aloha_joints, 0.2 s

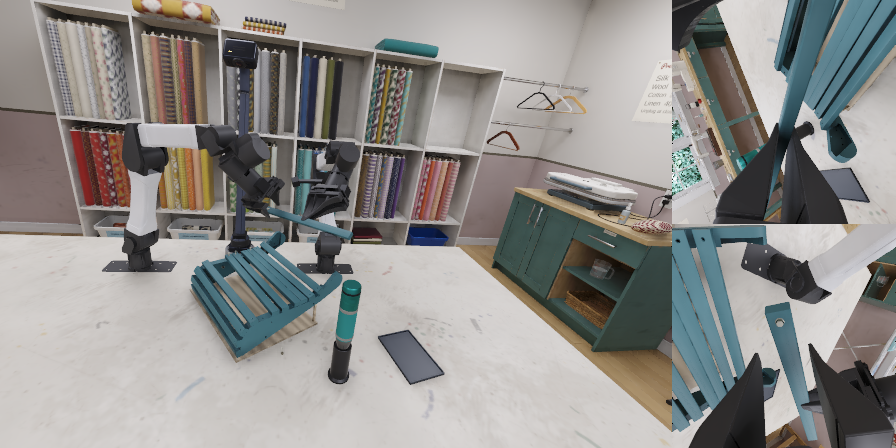R joints 62 13 71 62 61 33, 157 109 253, -20 66 -72, -55 53 64, 44. L joints -3 -49 118 65 64 53, 226 203 255, 67 -40 -62, -39 53 -76, 10. Camera 990 135 556, -91 18 -37, 15 98 11
[-0.056, -0.860, 2.060, 1.139, 1.115, 0.916, 0.14, 1.090, 0.232, 1.231, 1.075, 1.065, 0.576, 0.58]

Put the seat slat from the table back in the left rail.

[-0.056, -0.860, 2.060, 1.139, 1.115, 0.916, 0.00, 1.096, 0.233, 1.237, 1.043, 1.071, 0.585, 0.58]
